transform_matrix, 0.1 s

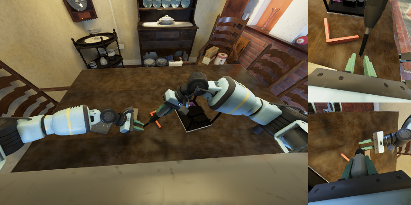R 428 -62 217, 0 57 -82, 0 82 57, 33. L 429 53 71, 0 -71 -70, -100 0 0, 24. Base. Camera 144 -5 630, 64 -4 -77, -6 -100 0
right matrix: -1.000 0.001 -0.001 0.428 0.001 0.821 0.571 -0.062 0.002 0.571 -0.821 0.217; gripper: 0.033
left matrix: 0.000 -1.000 -0.003 0.429 -0.702 0.002 -0.712 0.053 0.712 0.002 -0.702 0.071; gripper: 0.024
base: 0.000 0.000 0.000

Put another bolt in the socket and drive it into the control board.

right matrix: -1.000 0.001 -0.001 0.427 0.001 0.818 0.575 -0.066 0.001 0.575 -0.818 0.222; gripper: 0.022
left matrix: -0.012 -1.000 -0.003 0.428 -0.702 0.011 -0.712 0.056 0.712 -0.006 -0.702 0.067
